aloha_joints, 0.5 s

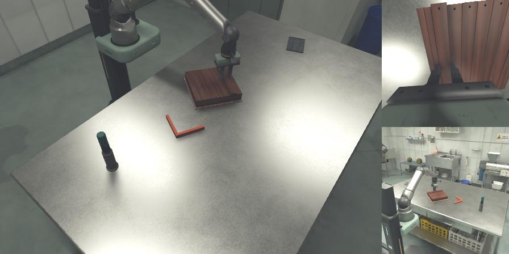R joints -9 49 -3 71 3 59 42, 676 86 65, 0 0 -100, -59 -81 0, 26. Torso joints 430. Base. Camera 1251 -869 933, -42 51 -75, 77 64 0
[-0.165, 0.860, -0.057, 1.246, 0.058, 1.037, 0.733, 0.24, 0.430, 0.000, 0.000, 0.000]

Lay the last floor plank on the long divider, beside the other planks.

[-0.170, 0.868, -0.061, 1.241, 0.053, 1.038, 0.738, 0.00, 0.430, 0.000, 0.000, 0.000]
